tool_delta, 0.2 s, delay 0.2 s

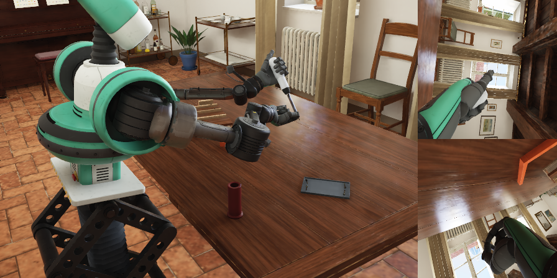R 305 548 1378, 98 -7 19, -11 58 81, 0, tips 18 41 106, 19 53 107, 7 45 63, -10 43 56, -22 42 51. L 264 345 1468, 70 -70 -16, -43 -23 -87, 0, tips 69 -94 79, 21 -35 77, 5 -29 66, -11 -27 62, -26 -32 68. Base. Camera 706, -2 41 91, 100 4 0

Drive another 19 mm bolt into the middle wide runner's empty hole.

R501499501t500502499i500497499m500500500r500500500l500500500 L501500501500499500500t496499502i500500495m500497494r500498496l500499496 B500500500
